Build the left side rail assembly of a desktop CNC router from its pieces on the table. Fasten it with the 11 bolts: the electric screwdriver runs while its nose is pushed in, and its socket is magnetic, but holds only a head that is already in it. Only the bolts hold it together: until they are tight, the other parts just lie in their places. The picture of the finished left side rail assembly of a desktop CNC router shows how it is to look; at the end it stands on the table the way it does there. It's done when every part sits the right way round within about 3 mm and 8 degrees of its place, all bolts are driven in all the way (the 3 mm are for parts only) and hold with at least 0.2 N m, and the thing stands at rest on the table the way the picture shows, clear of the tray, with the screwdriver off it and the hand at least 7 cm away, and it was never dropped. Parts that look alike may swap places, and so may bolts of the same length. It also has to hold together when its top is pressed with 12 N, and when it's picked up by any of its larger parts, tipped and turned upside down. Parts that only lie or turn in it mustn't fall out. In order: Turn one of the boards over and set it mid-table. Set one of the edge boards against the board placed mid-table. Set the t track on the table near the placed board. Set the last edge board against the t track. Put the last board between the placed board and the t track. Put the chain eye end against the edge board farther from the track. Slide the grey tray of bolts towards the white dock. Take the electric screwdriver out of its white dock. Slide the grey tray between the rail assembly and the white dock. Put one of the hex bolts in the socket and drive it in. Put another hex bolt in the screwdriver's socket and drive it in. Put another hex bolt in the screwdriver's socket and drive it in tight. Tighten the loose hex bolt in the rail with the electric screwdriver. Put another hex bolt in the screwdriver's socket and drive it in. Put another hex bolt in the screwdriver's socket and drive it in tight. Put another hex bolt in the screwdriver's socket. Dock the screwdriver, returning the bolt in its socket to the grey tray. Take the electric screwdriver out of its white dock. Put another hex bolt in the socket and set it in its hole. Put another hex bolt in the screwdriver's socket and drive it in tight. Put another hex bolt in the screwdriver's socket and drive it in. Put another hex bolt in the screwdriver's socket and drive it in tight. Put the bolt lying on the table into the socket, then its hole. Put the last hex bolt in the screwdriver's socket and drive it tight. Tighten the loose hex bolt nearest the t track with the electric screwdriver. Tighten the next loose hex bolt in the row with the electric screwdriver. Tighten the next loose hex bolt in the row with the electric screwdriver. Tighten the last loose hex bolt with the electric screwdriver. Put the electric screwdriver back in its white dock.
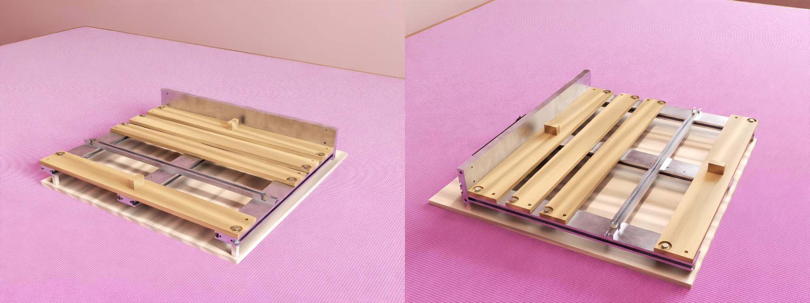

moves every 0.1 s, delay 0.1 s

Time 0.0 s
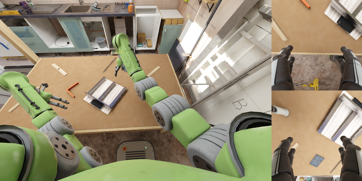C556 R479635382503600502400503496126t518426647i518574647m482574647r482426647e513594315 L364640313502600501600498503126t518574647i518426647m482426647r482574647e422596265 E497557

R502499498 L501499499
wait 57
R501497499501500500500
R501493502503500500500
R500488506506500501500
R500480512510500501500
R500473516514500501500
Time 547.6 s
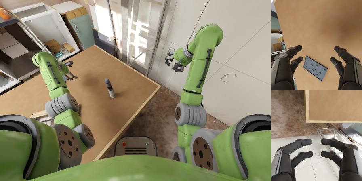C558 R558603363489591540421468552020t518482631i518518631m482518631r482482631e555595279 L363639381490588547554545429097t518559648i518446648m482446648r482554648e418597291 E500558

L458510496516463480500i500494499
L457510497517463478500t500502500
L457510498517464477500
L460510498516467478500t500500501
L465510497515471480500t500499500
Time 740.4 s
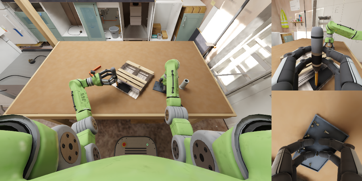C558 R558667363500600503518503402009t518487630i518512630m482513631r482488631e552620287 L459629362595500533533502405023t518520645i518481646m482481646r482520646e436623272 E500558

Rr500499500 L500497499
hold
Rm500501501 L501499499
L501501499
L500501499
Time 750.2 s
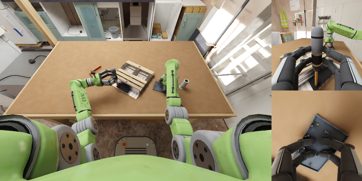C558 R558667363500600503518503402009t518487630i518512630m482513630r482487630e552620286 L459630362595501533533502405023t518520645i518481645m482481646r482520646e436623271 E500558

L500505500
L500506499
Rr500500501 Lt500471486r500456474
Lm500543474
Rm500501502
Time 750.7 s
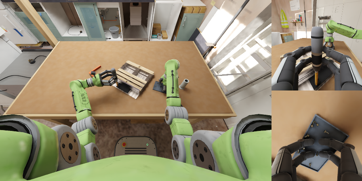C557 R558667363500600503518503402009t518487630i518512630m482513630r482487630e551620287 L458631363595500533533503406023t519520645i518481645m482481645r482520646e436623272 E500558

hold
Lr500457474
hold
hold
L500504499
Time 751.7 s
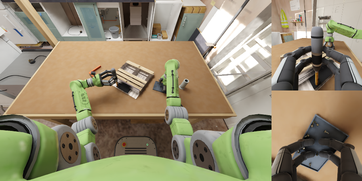C557 R558667363500600503518503402007t518488630i518512630m482512631r482489631e552620287 L458631363595500533533502406023t519520645i518481645m482481645r482520646e436623273 E500558

Rt500504500i500495500m500495500r500505500
Rt500504500i500495500m500495500r500505500
L501504498
Rt500499500i500499499m500498499r500502499
Rt500500499i500497498m500497498r500503498 L500504499
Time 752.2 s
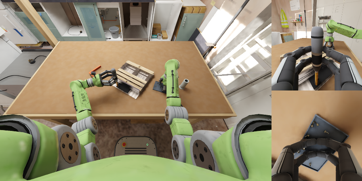C557 R558667363500600503518503402000t518493631i518506631m482507631r482493631e552620287 L458631363594500533533502406023t519520645i518481645m482481645r482520646e436623272 E500558

hold
Rt500501499i500498498 L501505499
hold
hold
R500502499
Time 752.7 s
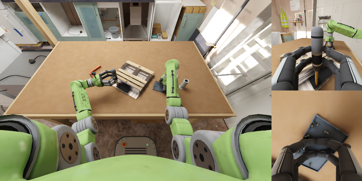C557 R558667363500600503518503402000t518492630i518506630m482507630r482493631e551620287 L458632363594500533533502406023t519520645i518481645m482481645r482520646e436623272 E500558

hold
Lt499470485
L500504499
hold
Re499493499
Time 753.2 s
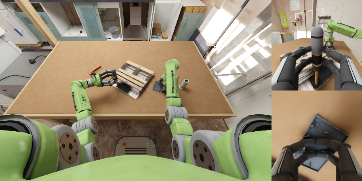C557 R558667363500600503518503402000t518492630i518506630m482507630r482493630e551620287 L458632363594500533533502406023t518520645i518481645m482481645r482520646e436623273 E500558

L501504499e500503500
Re499497500
R499499499 Le500506500
R499497500 L500504499
R500497500
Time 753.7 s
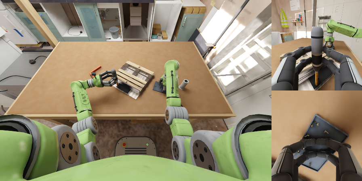C557 R557667363500600503518503402000t518492630i518506630m482507630r482493630e551619287 L458633363595500533533502406023t518520645i518481645m482481645r482520646e436624273 E500558

hold
L501504498
hold
hold
L500505499t500470485
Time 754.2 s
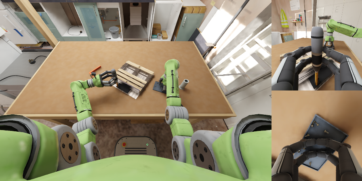C557 R558667363500600503518503402000t518492630i518506630m482507631r482493631e551619287 L458633363594500533533502406023t518520645i518481645m482481645r482520646e436625272 E500558

Rt500501499i500498499m500497498r500503498
R500497500t500503498i500494497m500493496r500507496 Lt500468483i500540476m500539478r500454471
R500493500t500506496i500490494m500489493r500511493 Lm500538479r500453470
R500490500t500507496i500489493m500488492r500512492
R499490499t500506496 Li500541475m500540477r500454472
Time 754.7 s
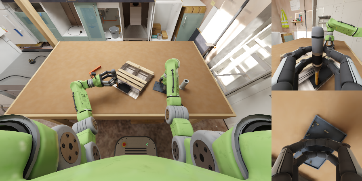C557 R558665363500600503518503402000t518493629i518505629m482507630r482494630e551618287 L458633363594500533533503406023t518521646i518482645m482482645r482521646e436625272 E500558

R499492499 Lt500469484i500542474m500541476
L501505498
Ri500491494
hold
hold
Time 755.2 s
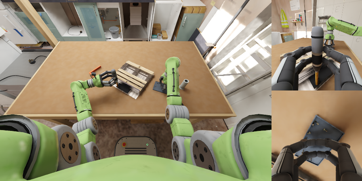C557 R557662363500600503518503402000t518494629i518504629m482507630r482494630e551617287 L458633363594500533533503406023t519520646i518481645m482482645r482521646e436625272 E500558

Rt500503498i500494496m500492495r500508495
Rt500501500i500498499m500496498r500504498
Rr500504497
Rt500502499
Ri500497498
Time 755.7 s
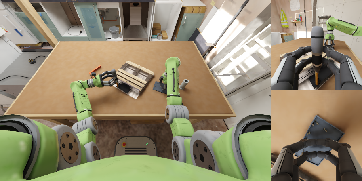C557 R557662363500600503518503402000t518493630i518505630m482507630r482494630e551617287 L458633363594500533533503406023t519520646i518481645m482482645r482521646e436625272 E500558

hold
Rt500502499
Lr500455472
hold
hold
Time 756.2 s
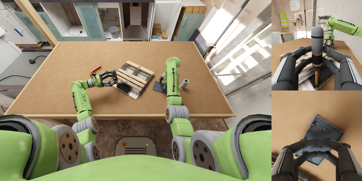C557 R557662363500600503518503402000t518493630i518505630m482506630r482494630e551617287 L458633363594500533533503406023t519521646i518481645m482482645r482521646e436625272 E500558

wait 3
Rm500496498
hold
Lm501540477
hold
Li501542475
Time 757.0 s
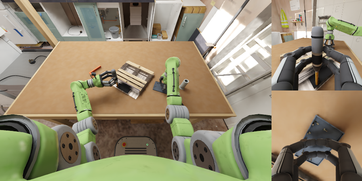C557 R557662363500600503518503402000t518493630i518505630m482506630r482494630e551617287 L458633363594500533533503406023t519520646i518481645m482482645r482521646e436625272 E500558

Lr501455471
hold
Li501542474
Li501542474r501455471
Li501542474r501455471
Li501542474r501455471
Li501542474r501455471
Lm501541477
Lm501541477
Li501542474r501455471
Li501542474m501541476r501455471
Li501542474m501541476r501455471
Li501542474m501541476r501455471
Li501542474r501455471
Li501542474r501455471
Li501542474r501455471
Lr501455471
Lr501455471
Lr501455471
Li501542475m501541477r501455471
Li501542475m501541477r501455471
Li501542475m501541477r501455471
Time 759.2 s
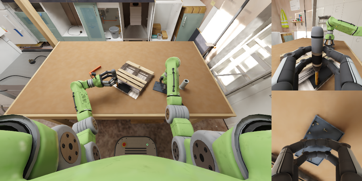C557 R557662363500600503518503402000t518493630i518505630m482506630r482494630e551617287 L458633363594500533533503406023t519520646i518481645m482481645r482521646e436625272 E500558

Lt499469483i501542474m501541476r501455471
Li501542474m501541476r501455471
Li501542474m501541476r501455471
Li501543474m501541476r501455471
Li501543474m501541476r501455471
Li501543474m501541476r501455471
Li501543474m501541476r501455471
Li501543474m501541476r501455471
Li501543474m501541476r501455471
Li501543474m501541476r501455471
Li501543474m501541476r501455471
Li501543474m501541476r501455471
Li501543474m501541476r501455471
Li501543474m501541476r501455471
Li501543474m501541476r501455471
Li501543474m501541476r501455471
Li501543474m501541476r501455471
Li501543474
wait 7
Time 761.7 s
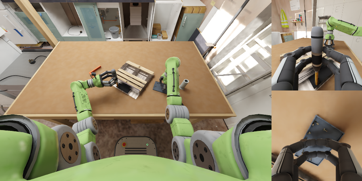C557 R557662363500600503518503402000t518493630i518505630m482506630r482494630e551617287 L458633363594500533533502406023t518520645i518481645m482481646r482520646e436625272 E500558

hold
hold
hold
Lt500470484
hold
hold
hold
Lm500541477
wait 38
R500503499
R500507499
R501509500
R501508501
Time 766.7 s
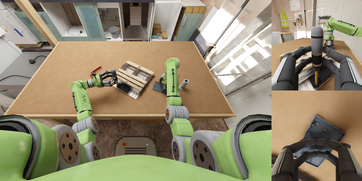C557 R557664363500600503518503402000t518493630i518505630m482506630r482494630e551618287 L458633363594500533533502406023t518520645i518481645m482481646r482520646e436625272 E500558

R500506500
R500504499
R500503499t500501499i500498498m500497498r500503498
Rt500498500i500502500m500501500r500499500
Rt500496501i500506501m500505501r500495501 Lt500470484m500542476
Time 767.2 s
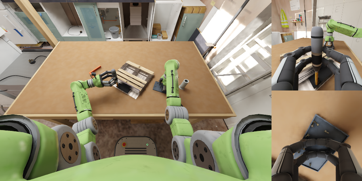C557 R558667363500600503518503402000t518493630i518506629m482506630r482494630e551619287 L458633363594500533533502406023t518520645i518481646m482481646r482520646e436625272 E500558

Rt500495501i500507501m500506501r500494501
Ri500505501m500506501r500494501
Rm500503500r500497500
hold
hold
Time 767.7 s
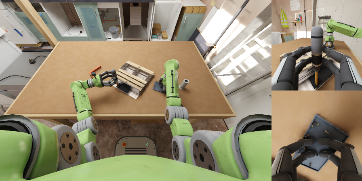C557 R557667363500600503518503402009t518487631i518512631m482512631r482488631e551619287 L458633363594500533533502406023t518520645i518481646m482481646r482520646e436625272 E500558

hold
hold
hold
hold
hold
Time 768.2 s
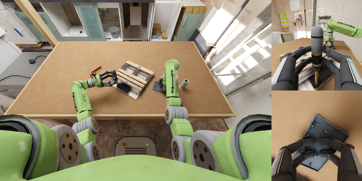C557 R557667363500600503518503402009t518487631i518512631m482512630r482488631e551619287 L458633363594500533533502406023t518520645i518481646m482481646r482520646e436625272 E500558

hold
hold
hold
hold
hold
